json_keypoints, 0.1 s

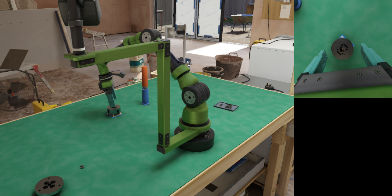R 473 81 80, -12 -15 -98, -77 63 0, 94. Camera -605 806 596, 69 -62 -37, -67 -74 -3
{"arm": {"points": [487.5, 99.4, 197.5, 516.7, 44.7, 80.0, 428.6, 117.1, 79.7]}}

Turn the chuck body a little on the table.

{"arm": {"points": [478.2, 82.2, 200.5, 515.5, 39.2, 80.5, 433.5, 118.4, 80.8]}}
